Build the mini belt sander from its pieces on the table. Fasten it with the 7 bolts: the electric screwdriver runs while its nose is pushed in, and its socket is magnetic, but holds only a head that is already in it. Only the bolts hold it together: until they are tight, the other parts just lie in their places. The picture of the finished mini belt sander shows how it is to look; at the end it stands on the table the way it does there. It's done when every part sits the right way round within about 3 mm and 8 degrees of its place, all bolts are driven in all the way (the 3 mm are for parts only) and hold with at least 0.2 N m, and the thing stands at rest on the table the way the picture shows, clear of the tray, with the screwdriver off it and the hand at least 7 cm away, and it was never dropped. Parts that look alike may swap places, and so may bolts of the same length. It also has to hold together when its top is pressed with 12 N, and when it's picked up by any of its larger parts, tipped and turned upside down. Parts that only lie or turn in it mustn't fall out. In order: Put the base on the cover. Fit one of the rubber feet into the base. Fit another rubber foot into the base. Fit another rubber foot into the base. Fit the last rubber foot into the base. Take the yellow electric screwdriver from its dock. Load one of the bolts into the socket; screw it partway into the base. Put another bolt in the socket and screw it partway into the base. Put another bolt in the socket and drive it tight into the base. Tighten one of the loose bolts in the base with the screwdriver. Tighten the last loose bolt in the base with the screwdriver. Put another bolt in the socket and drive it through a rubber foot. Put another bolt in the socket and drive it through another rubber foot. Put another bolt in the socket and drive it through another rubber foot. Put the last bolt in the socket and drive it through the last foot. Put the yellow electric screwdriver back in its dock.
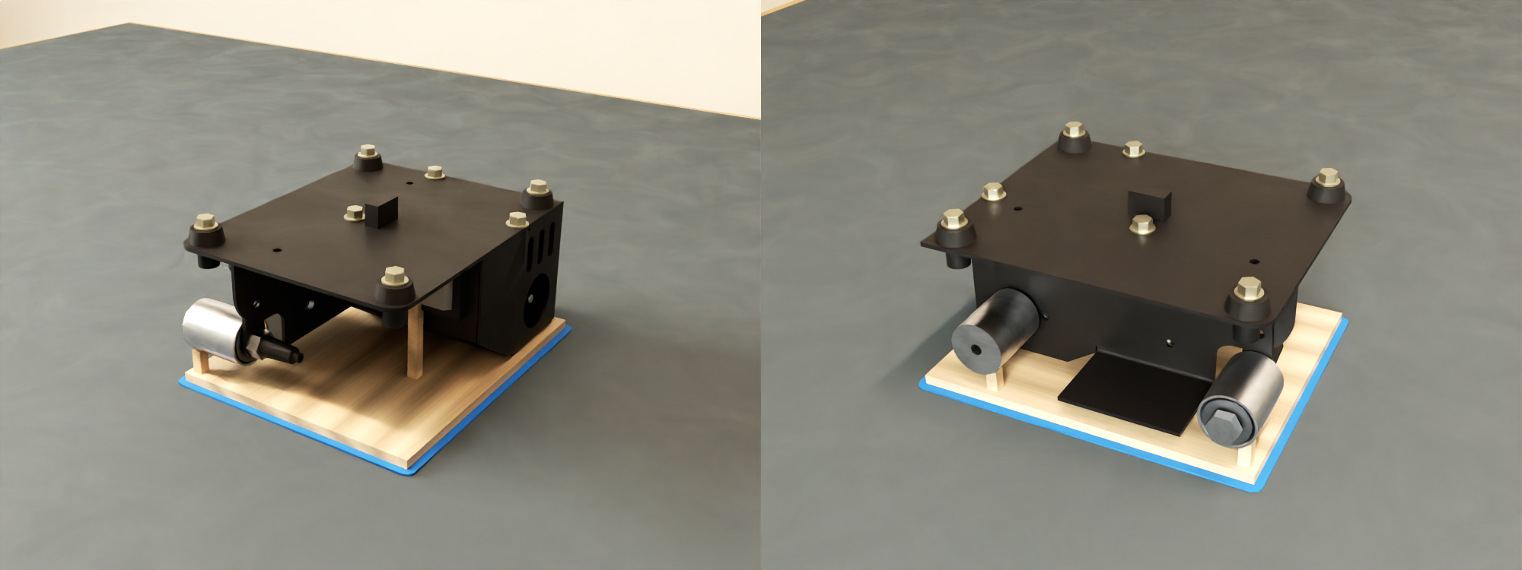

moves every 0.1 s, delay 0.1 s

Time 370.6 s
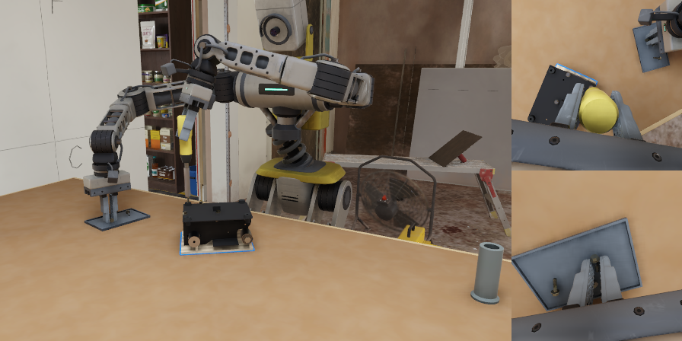C513 R402605534500600500426500433011e404530604 L456544512467594489466500594034e541510497

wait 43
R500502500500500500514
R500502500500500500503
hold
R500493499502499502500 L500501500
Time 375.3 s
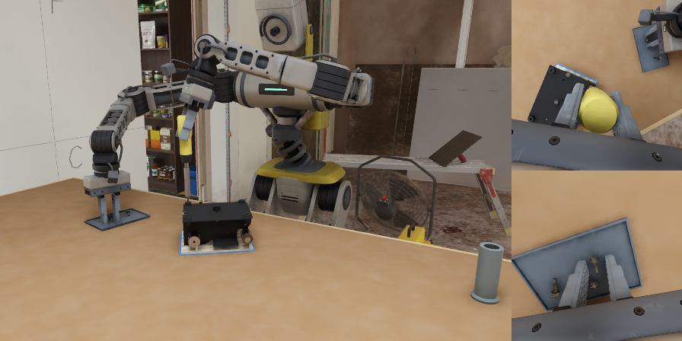C513 R402605535500600500425500433014e404530604 L456544512467594489466500594034e541510497

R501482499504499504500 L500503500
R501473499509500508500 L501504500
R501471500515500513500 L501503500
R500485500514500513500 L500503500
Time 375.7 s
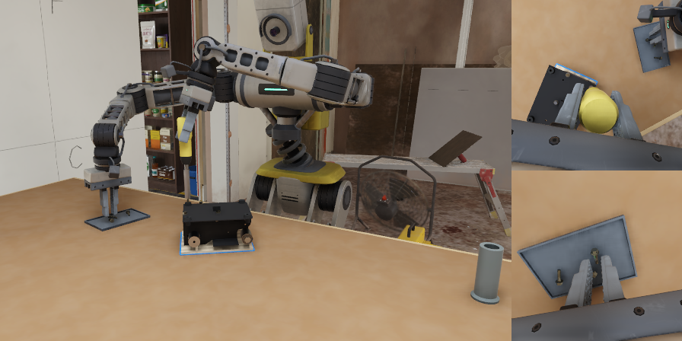C513 R402598534494600507426500433014e404527601 L456545512467594489466500594034e541510496

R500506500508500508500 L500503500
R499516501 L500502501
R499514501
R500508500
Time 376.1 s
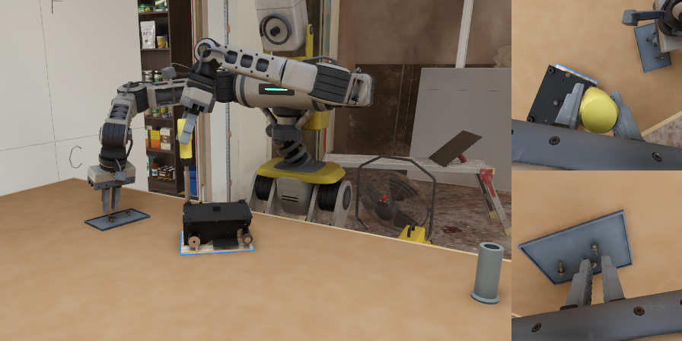C513 R402597534481596520426500433014e407526593 L456546512467594488466500594034e541511496

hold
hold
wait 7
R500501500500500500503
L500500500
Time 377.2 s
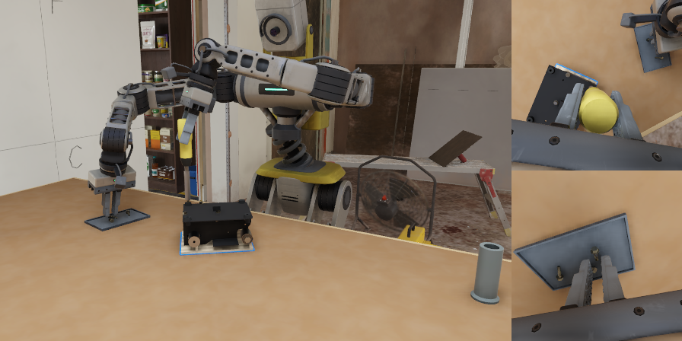C513 R402599534481596520426500433014e407527593 L456546512467594488466500594034e541511496

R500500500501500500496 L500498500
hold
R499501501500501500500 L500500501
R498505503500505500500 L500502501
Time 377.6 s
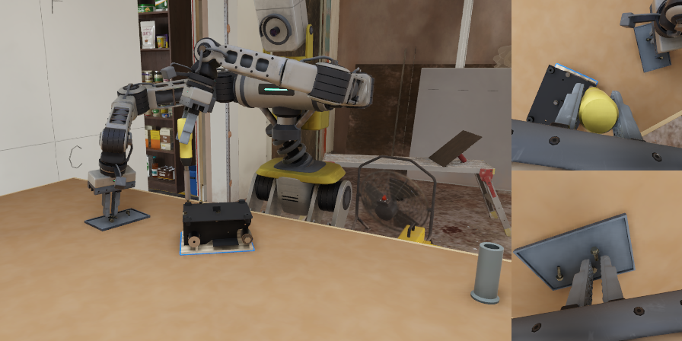C513 R402599534481596521426500433012e407527592 L456546512468594489466500594034e541511496

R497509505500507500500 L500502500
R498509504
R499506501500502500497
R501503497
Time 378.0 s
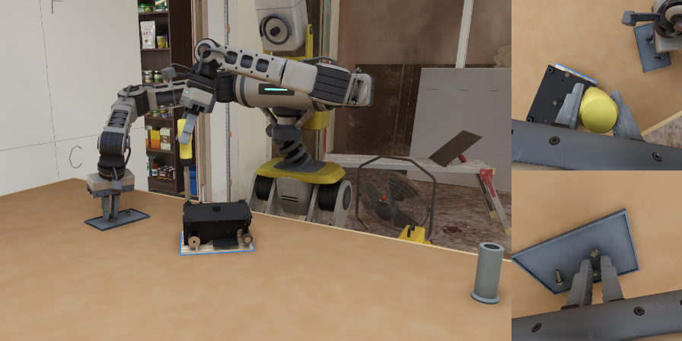C513 R401602536483596522422500438012e407529593 L456546512467594489466500594034e541511496

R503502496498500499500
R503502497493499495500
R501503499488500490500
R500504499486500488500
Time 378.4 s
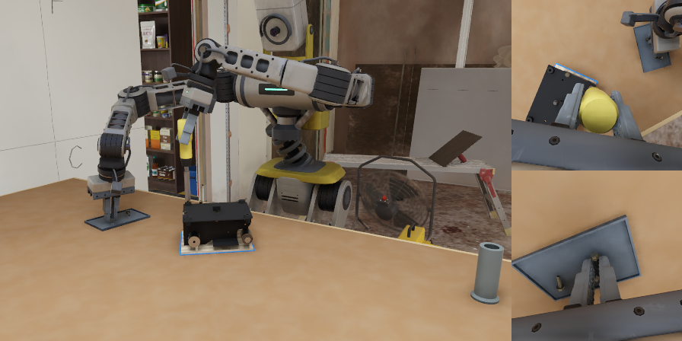C513 R402604535486597518421500438008e407529594 L456546512467594489466499594034e541511496

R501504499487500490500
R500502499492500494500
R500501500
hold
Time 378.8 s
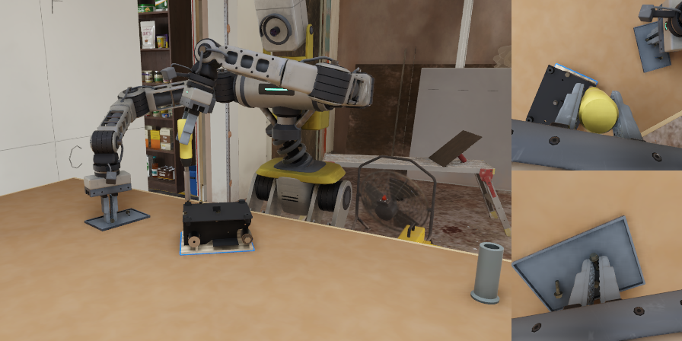C513 R402605535500600500421500438008e404530604 L456546512467594489466500594034e541511496

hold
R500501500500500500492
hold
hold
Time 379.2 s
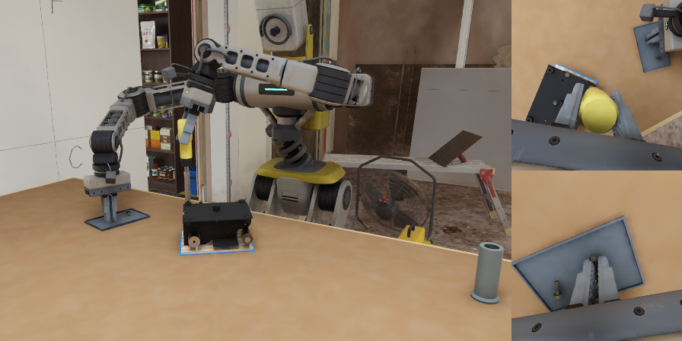C513 R402605534500600500421500438004e404530604 L456546512467594489466500594034e541511496

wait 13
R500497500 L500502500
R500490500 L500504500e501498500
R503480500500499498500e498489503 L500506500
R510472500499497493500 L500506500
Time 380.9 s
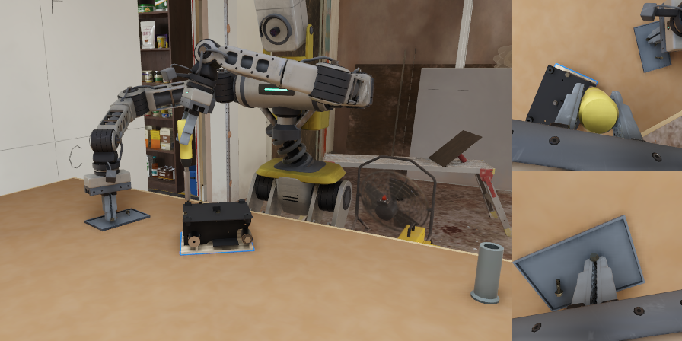C513 R402603535500600500421500438004e404530604 L456546512467594489466500594034e541511496

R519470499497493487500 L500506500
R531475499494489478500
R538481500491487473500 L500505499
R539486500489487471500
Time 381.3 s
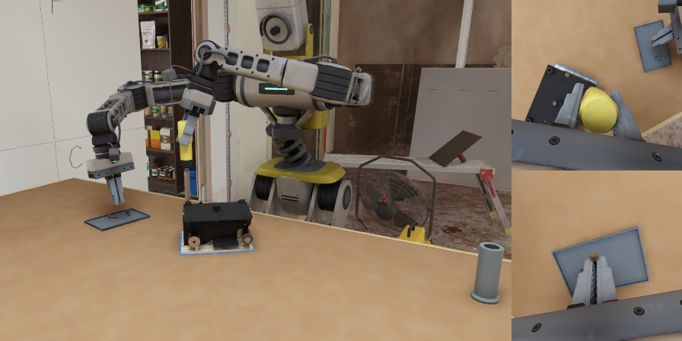C513 R411591534520598496429512430004e403526608 L456547512467594488466500594034e541510496

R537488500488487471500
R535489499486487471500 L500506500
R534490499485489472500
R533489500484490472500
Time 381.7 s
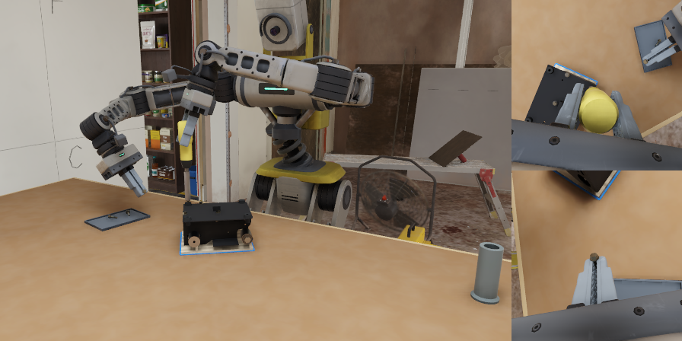C513 R427585534561579487453522415004e403531612 L456547512467594488466500594034e541510496

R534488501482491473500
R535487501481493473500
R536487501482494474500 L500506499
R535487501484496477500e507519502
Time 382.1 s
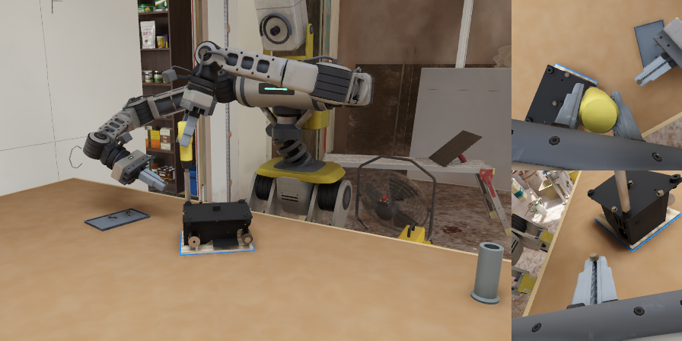C513 R442580535588543481473513405004e405540615 L456547512467594488466500594034e541511496

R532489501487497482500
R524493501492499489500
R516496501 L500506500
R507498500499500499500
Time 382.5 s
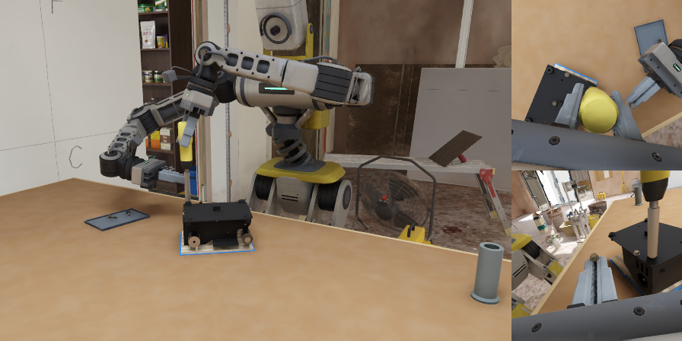C513 R456575535597514479479500402004e408548616 L456548512467594489466500594034e542511496

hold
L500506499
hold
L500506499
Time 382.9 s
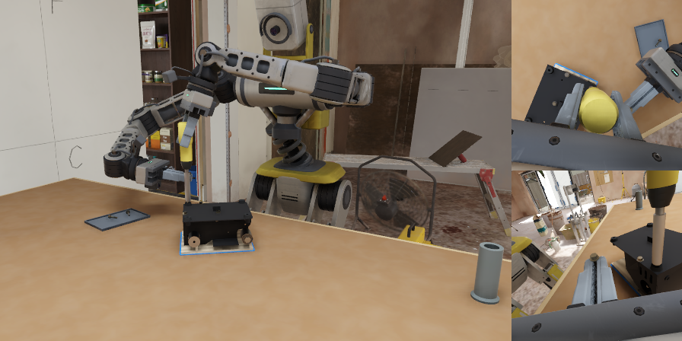C513 R458574535597513479479499402004e408548616 L456548512467594488466500594034e542511496

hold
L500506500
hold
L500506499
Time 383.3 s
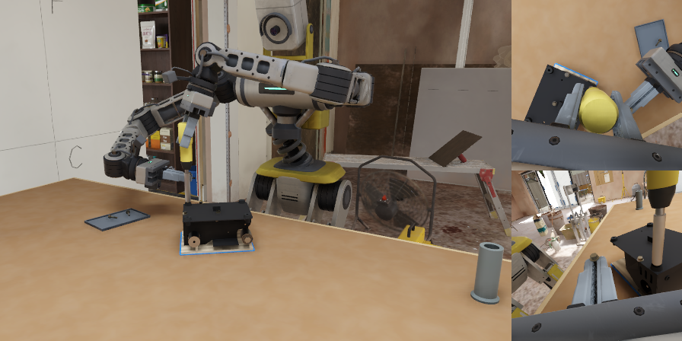C513 R458574535597513479479499402004e408548616 L456548512467594488466500594034e542511496

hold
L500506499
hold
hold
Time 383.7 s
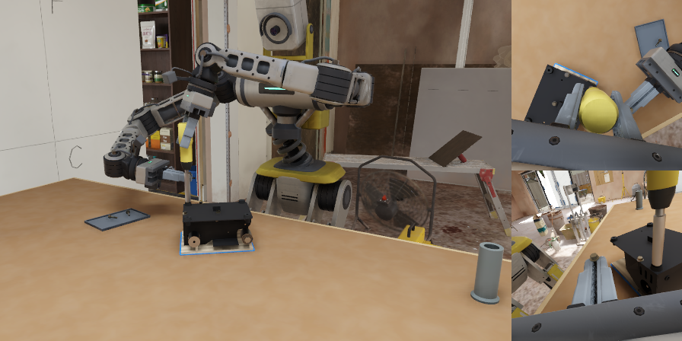C513 R458574535597513479479499402004e408548616 L456548512467594489466500594034e542511496

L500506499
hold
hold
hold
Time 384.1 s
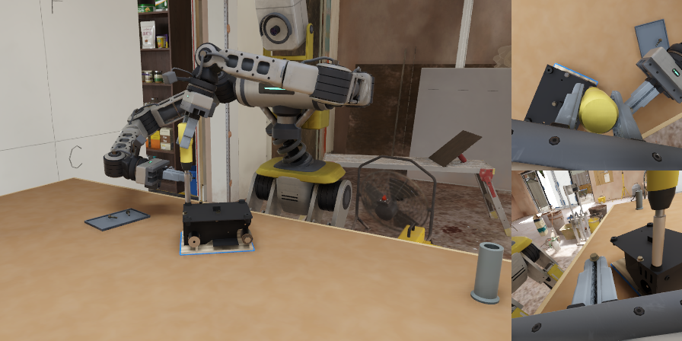C513 R458574535597513479479499402004e408548616 L456548512467594489466500594034e542511496

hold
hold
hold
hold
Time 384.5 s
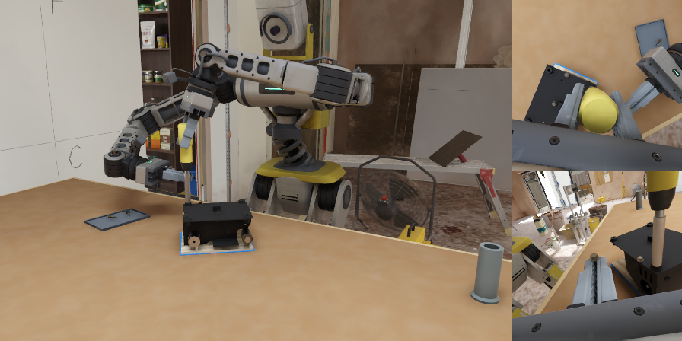C513 R458574535597513479479499402004e408548616 L456549512467594488466500594034e542511496

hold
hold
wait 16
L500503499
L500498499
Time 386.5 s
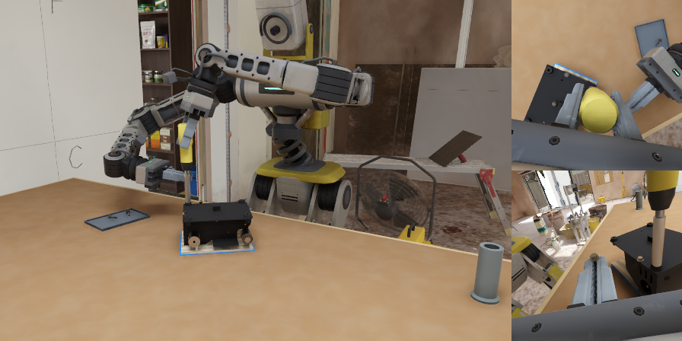C513 R458574535597513479479499402004e408548616 L456549512467594489466500594034e542511496

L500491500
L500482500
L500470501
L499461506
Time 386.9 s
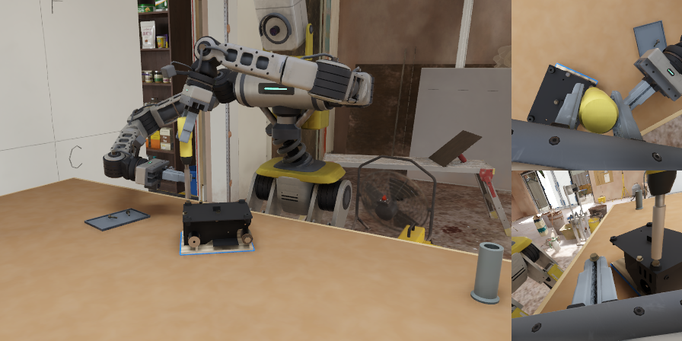C513 R458575535597513479479499402004e408548616 L456543512468594489466500594034e541509496

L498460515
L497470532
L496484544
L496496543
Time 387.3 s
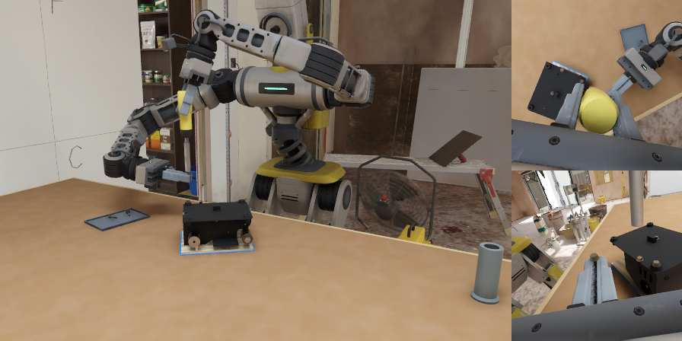C513 R458574535597513479479499402004e408548616 L455529522468594489466500594034e537501500

L497502533
L499506520
L499507509
L499505503
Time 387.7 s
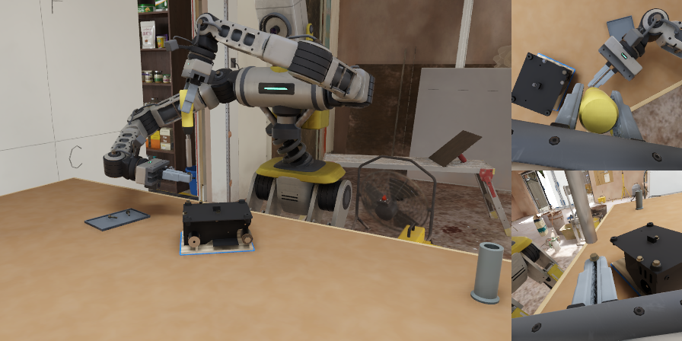C513 R458574535597513479479499402004e408548616 L454530534468594488466500594034e531499504

hold
hold
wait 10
L501502500
L501505499
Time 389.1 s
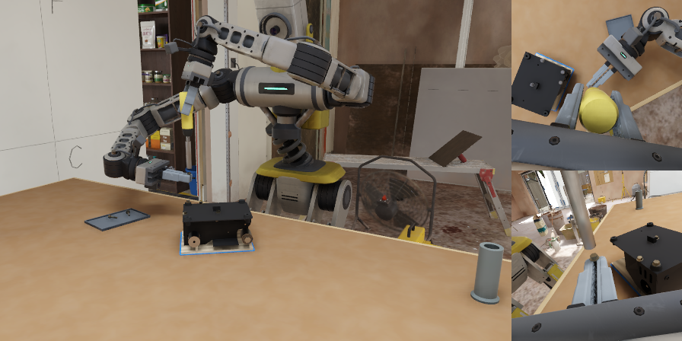C513 R458574535597513479479499402004e408548616 L454531535467594489466500594034e531500504

L501507499
L500507500
L500506500e501500499
L500506500
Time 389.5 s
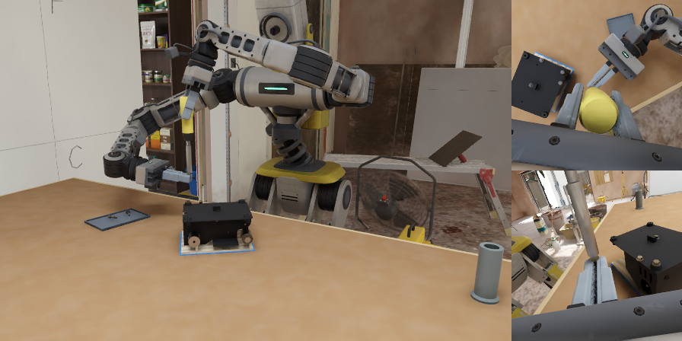C513 R458575535597513479479500402004e408548616 L454534534467594489466500594034e531502503

R500498500 L501507500
L500508500
L500507500
hold
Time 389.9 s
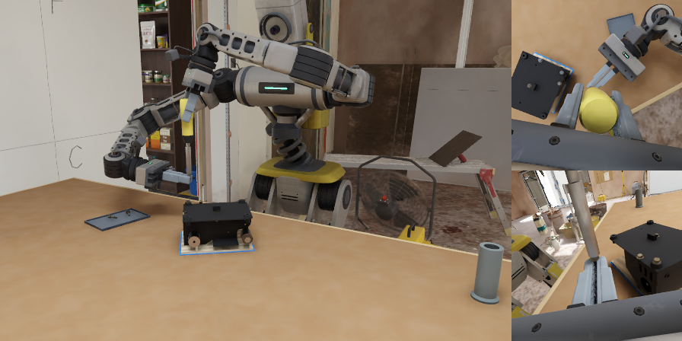C513 R458575535597514479479500402003e408548616 L454536534467594489466499594034e532502503

L501502500
L501500500
L500500500
hold
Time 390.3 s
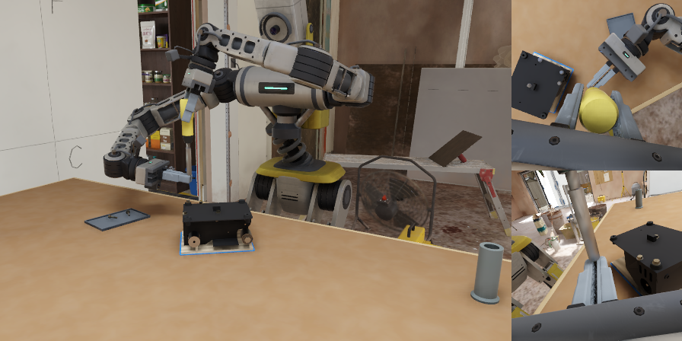C513 R458575535597513479479500402004e408548616 L454536534467594489466499594034e532502503

hold
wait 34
R500499500500499499516
hold
R500499500500500500500
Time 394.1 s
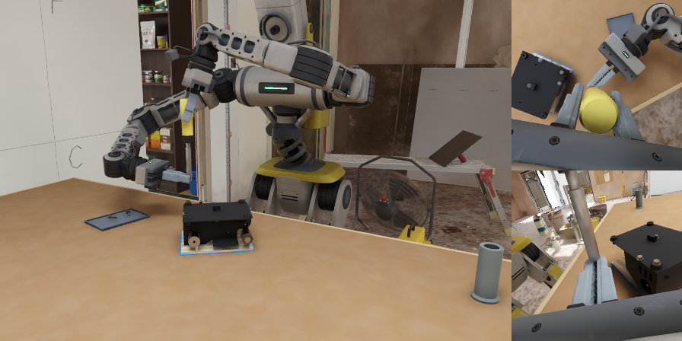C513 R458575535597513479479500402009e408548616 L454536534467594489466500594034e531502503

hold
hold
R492499502503501501500
R483497504507501502500
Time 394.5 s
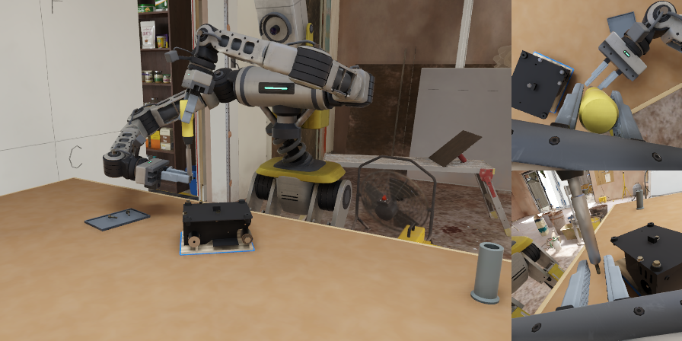C513 R458574535597513480479500402020e408548616 L454536534468594489466500594034e531502503

R477498504518503504500 L502499492
R476501503529506506500 L503499480
R476503502535509508500 L504499467
R477506503538511509500 L504500459
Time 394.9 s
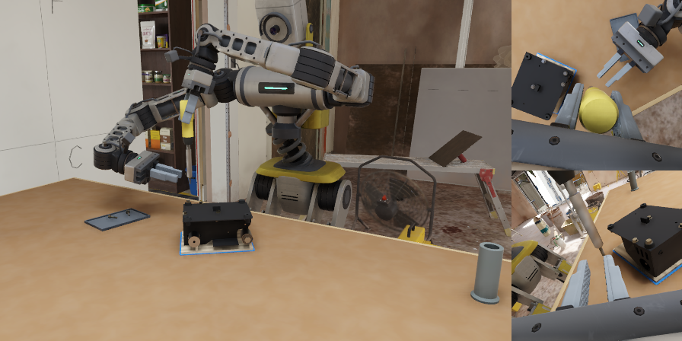C513 R449574537595524479474524407020e406542617 L455536530468594489466500594034e533503502

R478507503538514509500 L505500455
R479507502537516509500 L506499453
R481506501535518510500 L506498452
R481506501534520510500 L506499452
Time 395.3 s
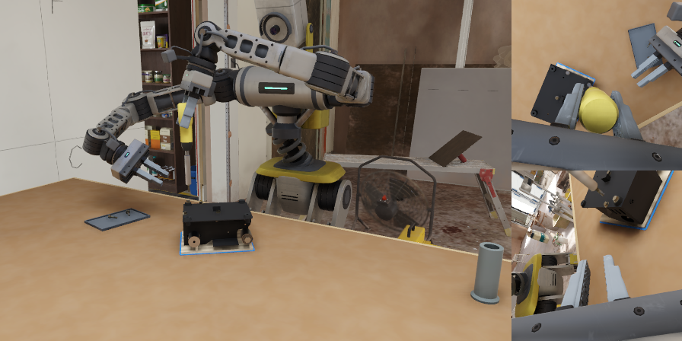C513 R439577538586547481452564440020e403534617 L457536511468594489467500594034e541505497

R481507501533523510500 L506500455e512500495
R482507501532525511500 L505501458
R482507501530526511500 L504505467
R482507501528528511500e498485497 L502510479
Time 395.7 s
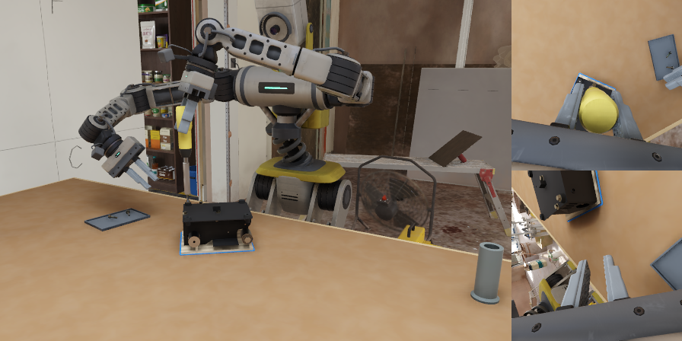C513 R431579538571568484430572496020e402528617 L459537491467594489467499594034e546506495

R481507501526530511500 L501511490
R481507501525531512500 L501509497
R481507501523532512500 L501505500
R481507501521533512500
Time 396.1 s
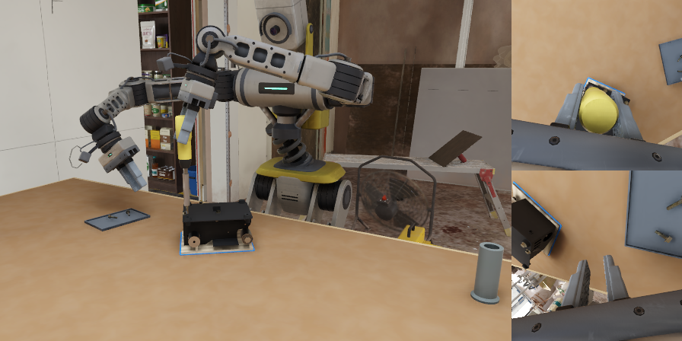C513 R422583539552585488432549554020e401522616 L460541485467594489466500594034e547509494

R480508501518534513500 L500499500
R480508501516535514500
R479510501514536514500
R479512501512537515500e501493492
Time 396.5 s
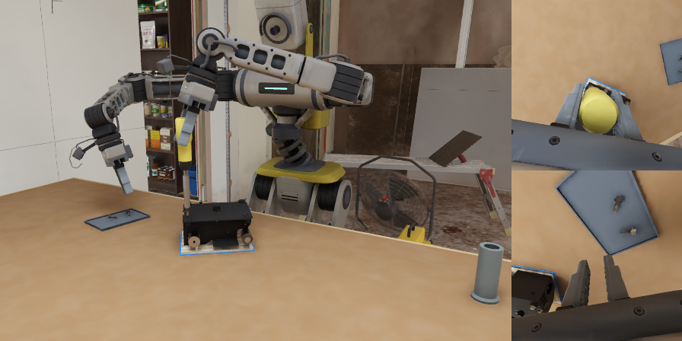C513 R413586539529595493464517592020e401519614 L460542485467594489466500594034e547510494

R480515501509536515500
R482518501506533514500
R488520502504524510500
R494519501502513505500
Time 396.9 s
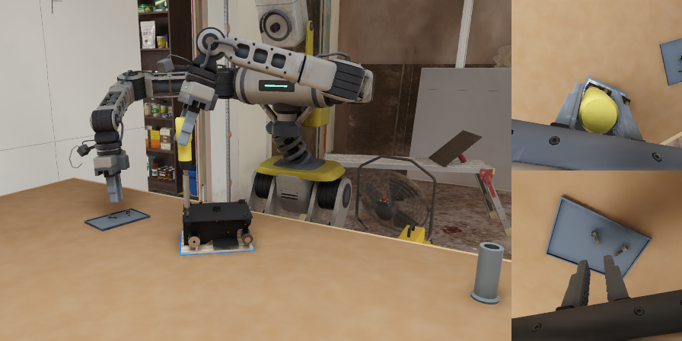C513 R405593540505600498514501599020e402518610 L460542485467594489466500594034e547509494

R498516500500505502500
R500512500
R501507501
hold
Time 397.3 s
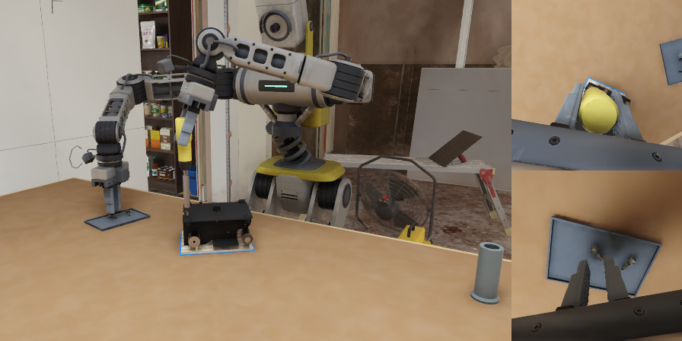C513 R403600540500600499526500596020e402520608 L460542485467594489466500594034e547509494

R500500500
hold
hold
R500500500
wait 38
R500496500 L500500500
R500489500500498500500 L500501500
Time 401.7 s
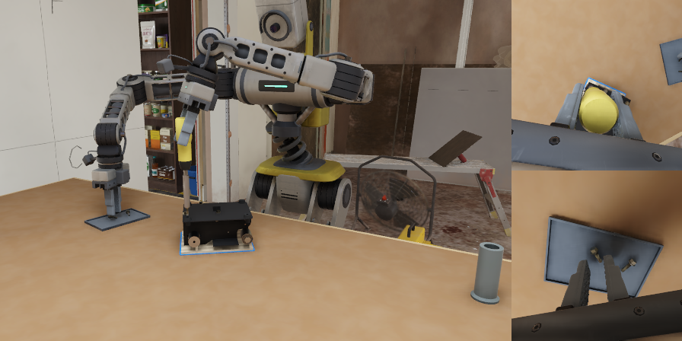C513 R403601540500600500526500597020e402521608 L460542485467594489466500594034e547509494

R500484501500493500492 L500501500
R500483503501484500500 L500501500
R501492503501481500500 L500502500
R501508501500488500500 L501503500
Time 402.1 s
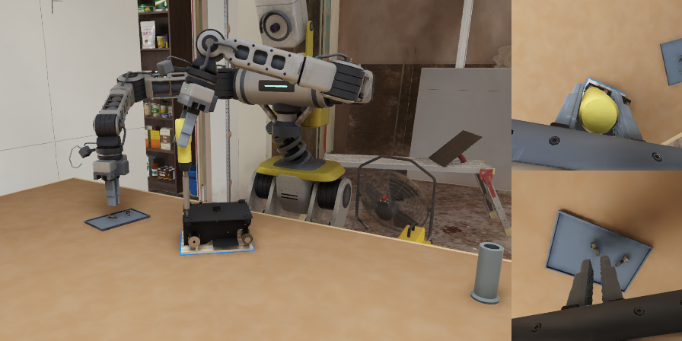C513 R403594541500600500510500600012e402518609 L460543485467594489466500594034e547509494

R500518500500495500500 L501503500
R500516500
R501510500
R500504500500500500500
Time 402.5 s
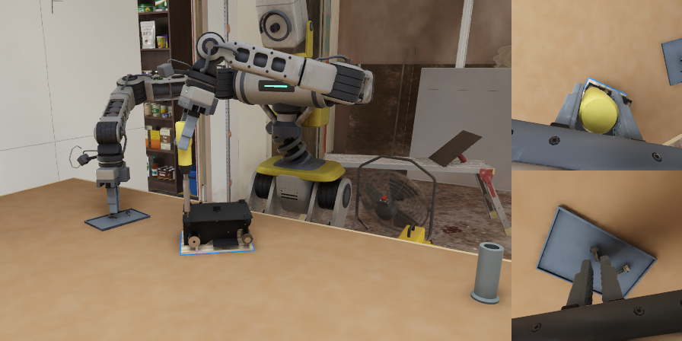C513 R403600541500600500502500600012e402521609 L460544485467594489466500594034e548510493

hold
hold
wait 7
R500504500 L500501500
R500509500 L500503500
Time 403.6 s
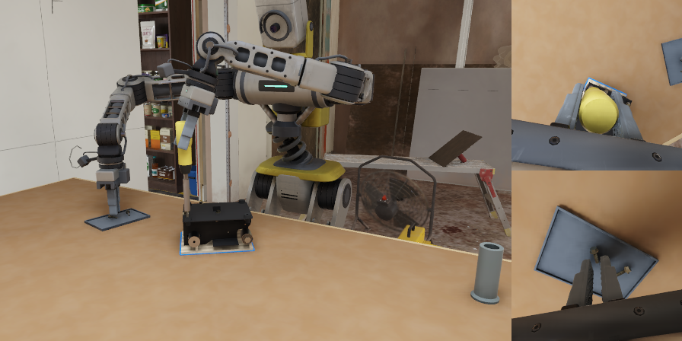C513 R403601541500600500502500600012e402521608 L460544485467594489466500594034e548510493

R500510500 L501504500
R500507500499500500503 L501503500
R499504500 L500502500
R497503500500500500495 L500502500
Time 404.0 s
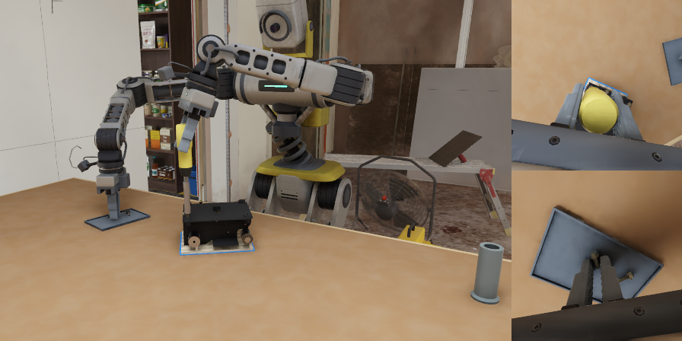C513 R403604541500600500502500600015e402522608 L460546485467594489466500594034e548511493

L500502500
R498501500
hold
R500501500500500500491
